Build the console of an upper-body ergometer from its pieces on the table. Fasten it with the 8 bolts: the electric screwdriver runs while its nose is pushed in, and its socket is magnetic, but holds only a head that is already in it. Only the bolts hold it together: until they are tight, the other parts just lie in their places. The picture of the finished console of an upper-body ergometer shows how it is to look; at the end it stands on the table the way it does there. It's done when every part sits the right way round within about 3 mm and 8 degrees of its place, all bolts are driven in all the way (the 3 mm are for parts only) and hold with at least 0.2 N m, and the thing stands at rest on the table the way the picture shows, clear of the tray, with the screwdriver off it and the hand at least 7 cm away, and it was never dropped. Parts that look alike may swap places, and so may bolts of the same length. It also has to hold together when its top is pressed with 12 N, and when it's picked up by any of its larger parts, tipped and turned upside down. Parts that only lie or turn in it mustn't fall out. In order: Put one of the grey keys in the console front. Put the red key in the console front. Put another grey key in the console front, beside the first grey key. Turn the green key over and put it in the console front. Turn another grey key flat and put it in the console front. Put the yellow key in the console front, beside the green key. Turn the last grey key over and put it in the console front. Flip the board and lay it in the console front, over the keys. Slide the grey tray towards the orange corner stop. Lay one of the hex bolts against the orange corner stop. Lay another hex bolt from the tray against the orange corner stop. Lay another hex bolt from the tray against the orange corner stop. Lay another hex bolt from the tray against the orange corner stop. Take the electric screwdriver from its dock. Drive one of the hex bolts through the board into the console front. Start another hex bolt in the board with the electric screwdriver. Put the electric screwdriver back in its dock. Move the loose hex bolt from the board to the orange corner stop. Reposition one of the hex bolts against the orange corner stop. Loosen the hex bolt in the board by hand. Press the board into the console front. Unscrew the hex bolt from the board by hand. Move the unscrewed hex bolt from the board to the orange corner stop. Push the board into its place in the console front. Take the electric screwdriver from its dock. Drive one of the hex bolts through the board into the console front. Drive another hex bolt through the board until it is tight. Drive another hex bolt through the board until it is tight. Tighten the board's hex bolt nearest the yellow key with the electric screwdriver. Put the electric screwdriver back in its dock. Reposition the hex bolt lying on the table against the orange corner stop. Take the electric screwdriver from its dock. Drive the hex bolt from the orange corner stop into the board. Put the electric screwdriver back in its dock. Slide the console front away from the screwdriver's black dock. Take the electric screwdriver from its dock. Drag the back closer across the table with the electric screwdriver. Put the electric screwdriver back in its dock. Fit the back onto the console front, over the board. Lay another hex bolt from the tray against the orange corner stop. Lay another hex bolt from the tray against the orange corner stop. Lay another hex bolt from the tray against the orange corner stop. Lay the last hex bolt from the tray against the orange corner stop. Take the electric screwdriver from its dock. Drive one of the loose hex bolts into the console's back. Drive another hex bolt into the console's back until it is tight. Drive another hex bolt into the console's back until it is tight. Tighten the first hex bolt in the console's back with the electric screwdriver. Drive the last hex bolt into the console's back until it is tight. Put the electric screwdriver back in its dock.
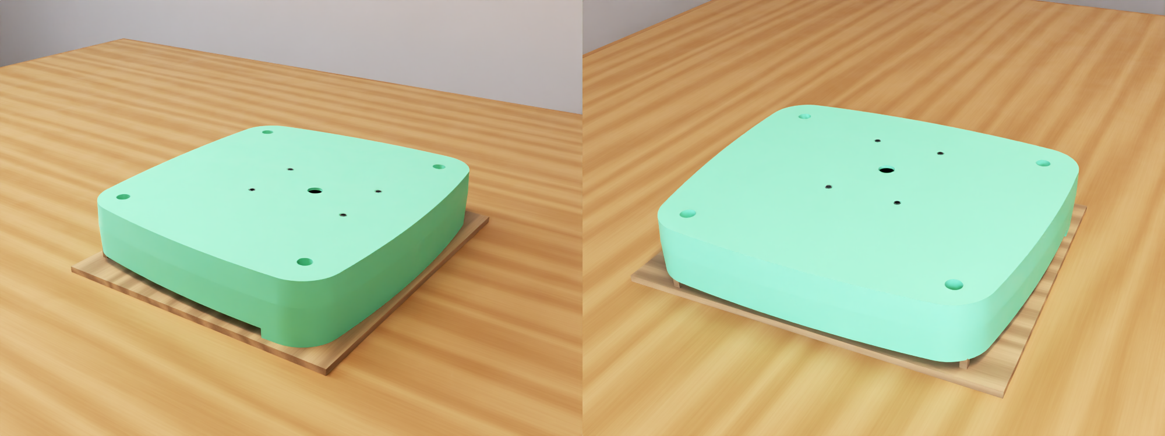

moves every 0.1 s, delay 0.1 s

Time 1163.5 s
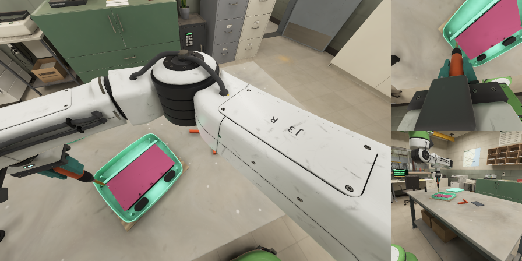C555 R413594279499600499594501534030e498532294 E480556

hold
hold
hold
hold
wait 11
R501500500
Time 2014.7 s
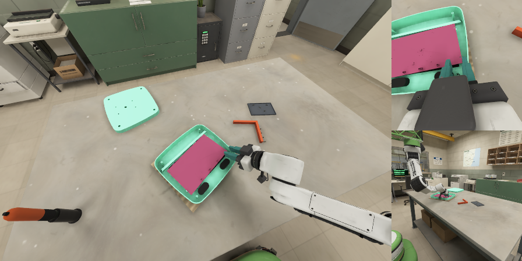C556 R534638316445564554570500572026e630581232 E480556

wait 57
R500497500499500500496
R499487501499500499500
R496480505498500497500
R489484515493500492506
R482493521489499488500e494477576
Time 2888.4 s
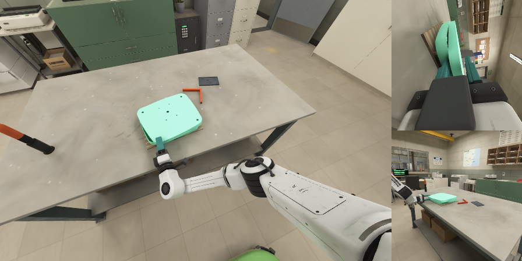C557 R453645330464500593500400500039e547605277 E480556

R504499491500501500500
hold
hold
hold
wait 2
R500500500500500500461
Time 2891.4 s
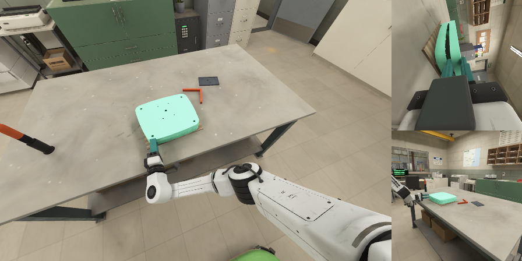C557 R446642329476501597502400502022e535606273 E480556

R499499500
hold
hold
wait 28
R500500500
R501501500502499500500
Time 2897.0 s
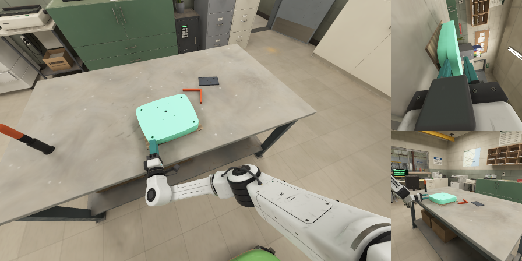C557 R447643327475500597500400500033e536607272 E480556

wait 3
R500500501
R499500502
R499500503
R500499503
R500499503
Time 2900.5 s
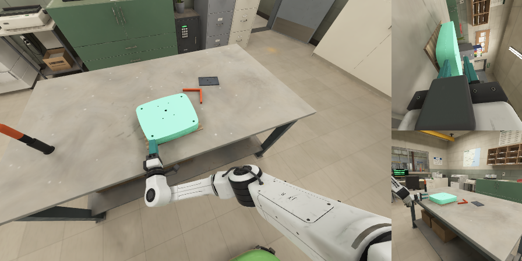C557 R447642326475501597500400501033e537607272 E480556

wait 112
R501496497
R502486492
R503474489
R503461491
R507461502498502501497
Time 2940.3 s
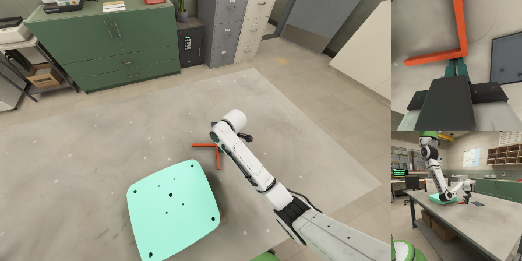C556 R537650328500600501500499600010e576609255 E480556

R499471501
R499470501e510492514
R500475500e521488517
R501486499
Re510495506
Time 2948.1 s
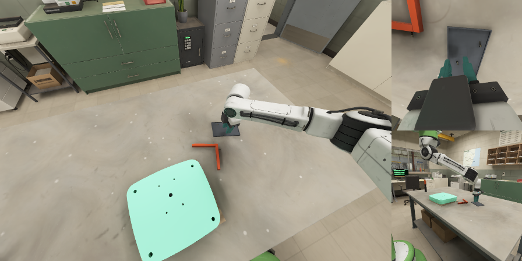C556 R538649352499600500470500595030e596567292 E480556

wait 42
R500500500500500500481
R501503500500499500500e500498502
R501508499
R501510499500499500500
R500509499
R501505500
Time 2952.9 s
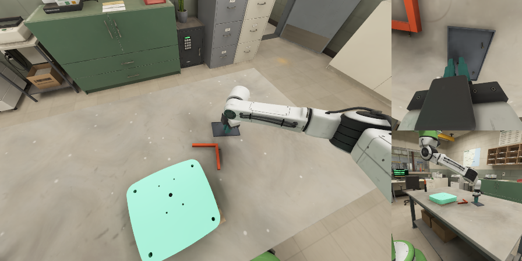C556 R545648355499600500467500594011e603564296 E480556

R501502500
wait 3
R500500500
R500502500
R500504500
R500504500
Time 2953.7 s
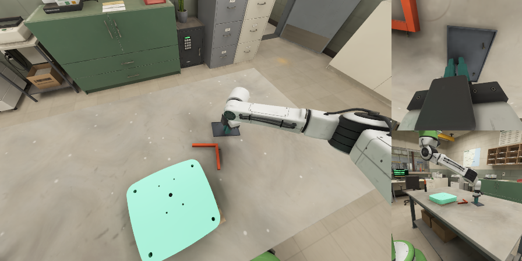C556 R545649355500600500467500594011e603564296 E480556

R500503500
R500502500
R500503500
R500503500
R500503500
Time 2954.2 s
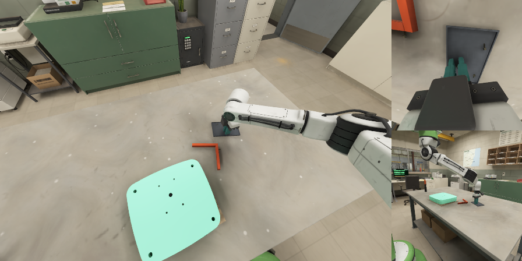C556 R545651355500600500467500594011e602565296 E480556

R500500500
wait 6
R500500500500500500489
hold
hold
hold
hold
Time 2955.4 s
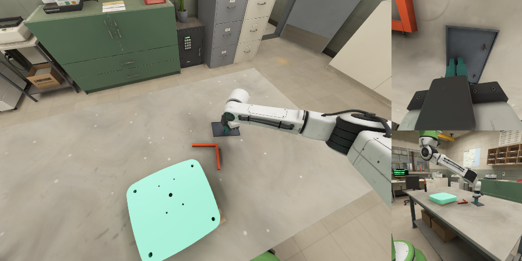C556 R545651355500600500467500594007e602565296 E480556

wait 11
R500495499500501500500
R500485498500503500500
R499478497500510500500
R498481493500521500500
R498486490500530500500
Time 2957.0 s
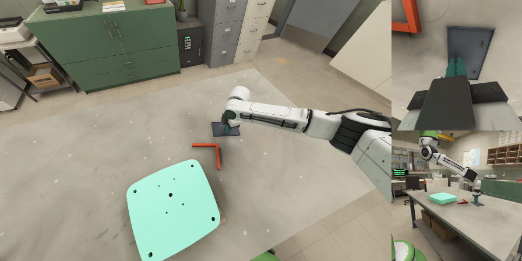C556 R545646354500600500473500596006e604564296 E480556

R498490488500535500500
R498490489500536500500e504509491
R497491488500535500500
R498492488500535500500
R497494488499536500500
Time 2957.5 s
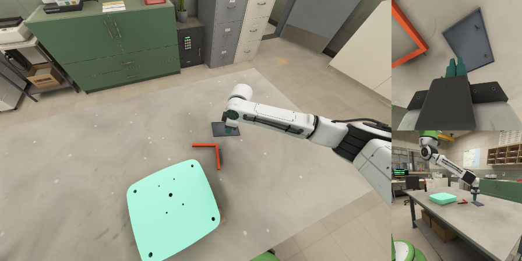C556 R544639348500600501538500593006e607570289 E480556

R497496488499536500500
R497497487500535500500e499516488
R497498487500535500500
R497499488500535500500
R497500488500536500500
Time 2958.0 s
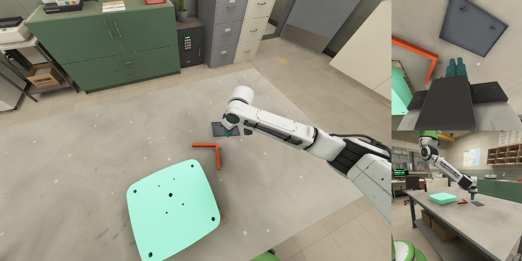C556 R543637342499600500582500557006e606577284 E480556

R497500489500536500500e492518486
R497500489500535500500
R497500488500535500500
R497500487500535500500e489520485
R497500488499536500500e496510491
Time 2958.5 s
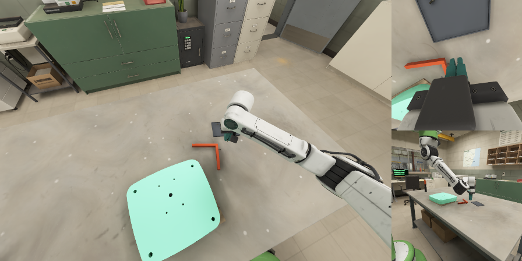C556 R534642333499600501600501494006e594592272 E480556

R498501488499536500500e501503495
R498502488500535500500e503501495
R497503488500535500500e504501496
R497504488500535500500e504501496
R498504488500535500500e502502494
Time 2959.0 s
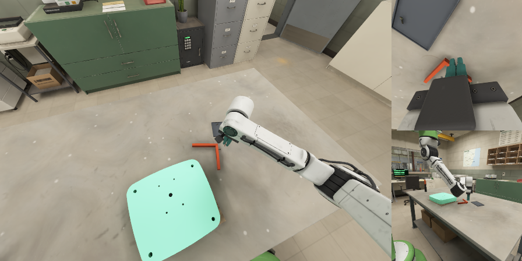C556 R540639330500600500578500437006e602591272 E480556

R497505488500535500500e495510488
R497507489500535500500
R497507489500535500500e484521479
R498506490500531500500
R499505492500524500500
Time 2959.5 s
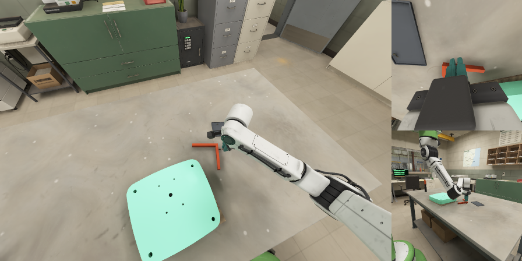C556 R539642324499600500519500402006e597599262 E480556

R499503494500515499500
R500501498500507499500
R500500499
hold
hold
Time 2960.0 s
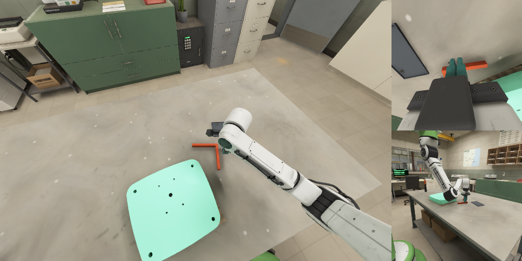C556 R538643322500600500501500400006e594602260 E480556

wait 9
R499503500
R497509500
R495515499500500501500e499501499
R496517500
R498514500
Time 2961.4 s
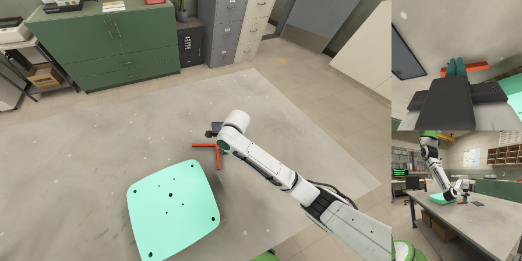C556 R537648321500600500501500400006e594602259 E480556

R499507500
hold
hold
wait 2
R500501500
R500502499
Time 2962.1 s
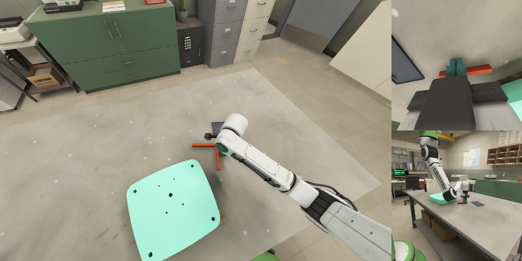C556 R537650322499600500501500400006e594603259 E480556

R500504499
R500504499
R500504499
R500500500
hold
hold
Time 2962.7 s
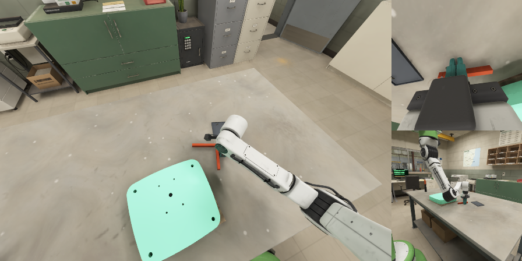C556 R537652321499600500501500400006e593603258 E480556

hold
hold
hold
hold
R500500499500500500514
R500500499500500500504
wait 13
R500497500
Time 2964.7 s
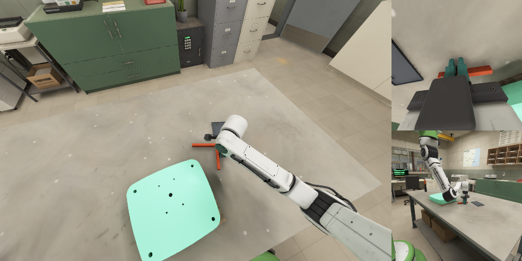C556 R537651321499600500501500400010e593603258 E480556

R500492500
R500486501
R501480502
R504477509500499500520
R509477522e506487523
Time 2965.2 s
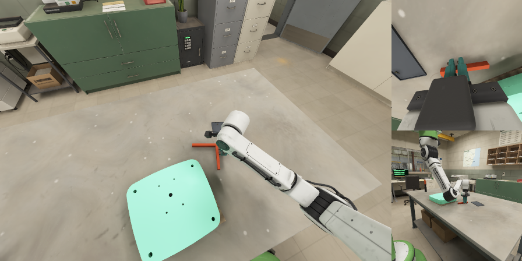C556 R537644323499600500501500400010e594602260 E480556

R512480535500498500500
R513486542500497500500
R512492544500497500500
R513497545500498500500e502477531
R514500545500498500500
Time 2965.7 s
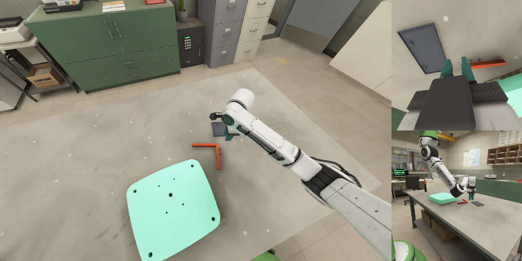C556 R543637344500600500505500400030e595591277 E480556

R514503544500497500500
R513507542501497500500
R513511539501497500500e494482522
R512514532
R509513523501499500500
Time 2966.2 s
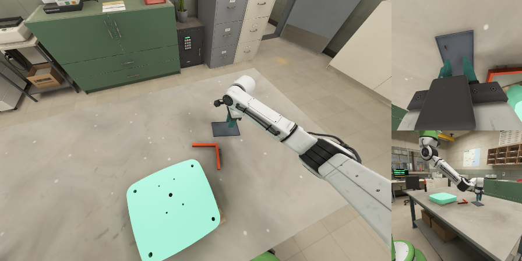C556 R550641364500600499510499400030e592581290 E480556

R505509513501499500500
R502505506
hold
hold
hold
hold
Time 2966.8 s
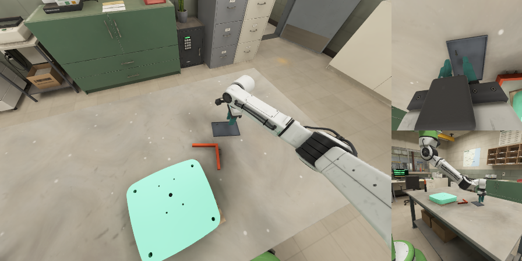C556 R551644368500600500511500401030e590580292 E480556

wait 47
R500500500500500500481
R500503500
R500508499
R500510499
R501509499500501500500
R501506500
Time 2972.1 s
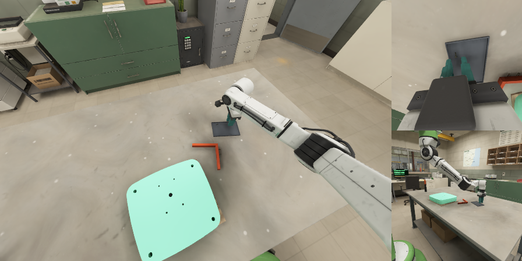C556 R551648368500600500510500401014e589581291 E480556

hold
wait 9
R500501499
R499502499
R499503499
R500504500
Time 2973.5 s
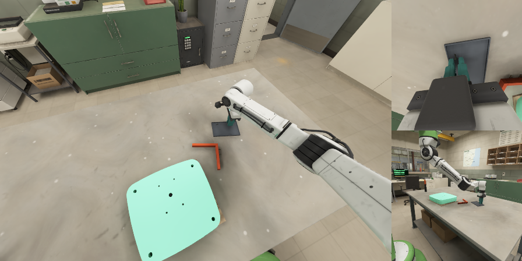C556 R551649368500600500510500400011e589582291 E480556

R500504500
R500503500
R500502499
R500502499
R500500500
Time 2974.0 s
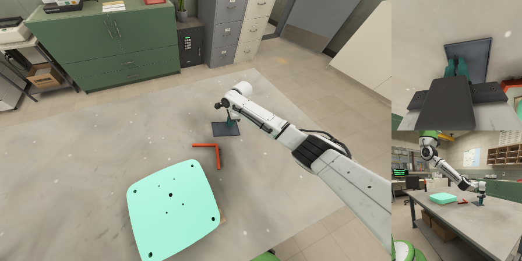C556 R551651368500600500510500400011e588582291 E480556

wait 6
R500500500500500500489
hold
hold
hold
hold
hold
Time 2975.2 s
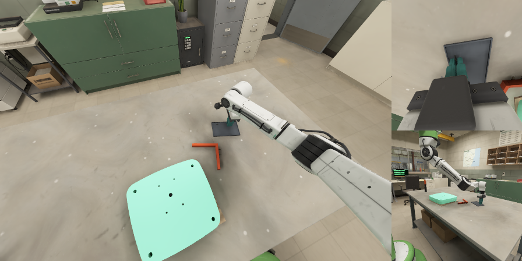C556 R551651368500600500510500400006e588582291 E480556

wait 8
R500499499
R500492498500498500500
R499481497500496500500
R498478493500487500500
R496482486500476500500
R496487481500469500500e518496494
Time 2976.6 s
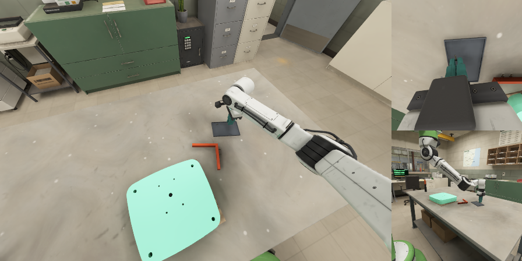C556 R550644366500600500523500403006e590582290 E480556

R495488480499467500500
R495489480499466500500
R494492480499466500500
R496494480500467500500e516494495
R496495480500467500500
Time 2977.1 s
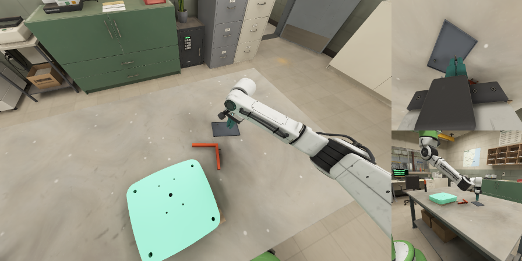C556 R548638354500600500578500437006e601580286 E480556

R495497479499466500500
R495499479499466500500e513493497
R496500479499466500500
R495500479499467500500
R495500479500467500500e512491498
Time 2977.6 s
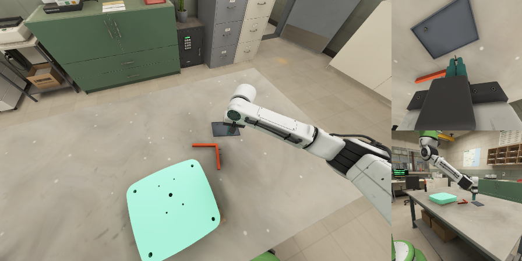C556 R545638344500600500599500488006e606577285 E480556

R495500479500466500500
R496500480500466500500
R495500480499467500500
R495500480499467500500e509487502
R495501480499466500500
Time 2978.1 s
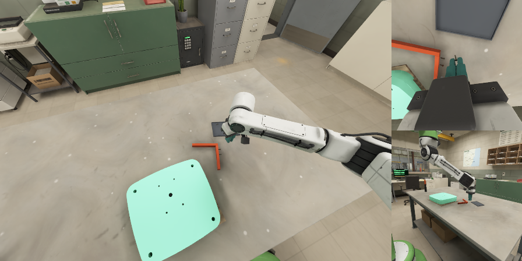C556 R543638334500600500588500547006e612572284 E480556

R495502480500466500500
R495504479500467501500
R495505480500467500500
R494506480500466500500e503487506
R494507481500467500500
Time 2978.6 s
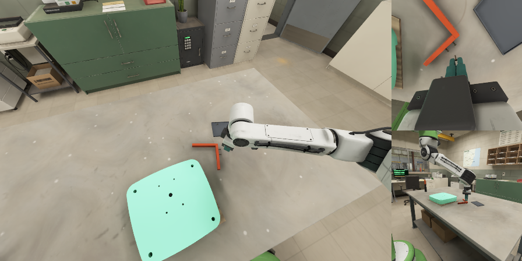C556 R540640323500600500545500589006e615567285 E480556

R495507481499469500500
R496506484499474500500
R497503488500481500500
R498501494500489500500
hold
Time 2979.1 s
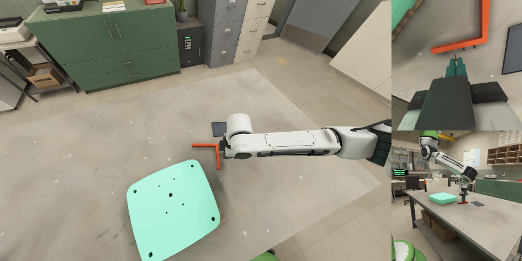C556 R531647312500600500501500600006e608565284 E480556

R500500500
hold
hold
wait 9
R499503500
R498511500
